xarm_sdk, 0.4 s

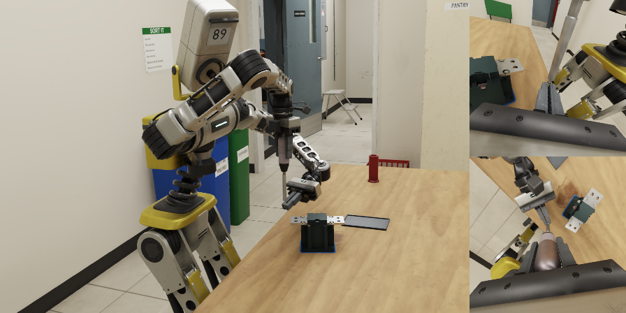R 265 128 275, 0 0 -100, 87 -49 0, 35. L 268 135 98, -31 -89 -34, -94 33 0, 3. Base. Camera 789 -1313 667, -42 87 -25, 90 42 -6
right.set_servo_cartesian([265.3, 127.8, 274.9, -180.0, 0.1, 60.7])
right.set_gripper_position(268)
left.set_servo_cartesian([267.6, 134.7, 98.1, 179.8, -70.2, -109.3])
left.set_gripper_position(22)
base.move(0.0, 0.0, 0.0)

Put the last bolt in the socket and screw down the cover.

right.set_servo_cartesian([265.2, 127.7, 275.9, -180.1, 0.1, 60.8])
right.set_gripper_position(167)
left.set_servo_cartesian([267.2, 133.0, 96.4, 178.6, -79.0, -108.1])
left.set_gripper_position(0)
